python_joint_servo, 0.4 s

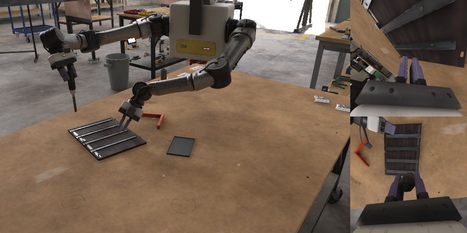R joints 68 53 -50 75 96 -92 -52, 604 -391 269, 12 46 -88, 95 -32 -4, 27. L joints 73 -1 -99 70 42 -52 -68, 609 -151 81, 56 -30 -77, -22 84 -49, 10. Torso joints 313. Base. Camera 1660 472 705, -85 -31 -43, -35 94 2
right.servo_j([1.182, 0.932, -0.881, 1.309, 1.682, -1.606, -0.910])
right.gripper.move(0.027)
left.servo_j([1.277, -0.020, -1.727, 1.219, 0.738, -0.910, -1.188])
left.gripper.move(0.010)
torso.move(0.313)
base.move(0.000, 0.000, 0.000)

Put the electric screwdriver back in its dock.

right.servo_j([1.059, 0.969, -0.826, 1.613, 1.689, -1.393, -0.639])
right.gripper.move(0.000)
left.servo_j([1.226, 0.061, -1.580, 1.238, 0.862, -1.107, -0.804])
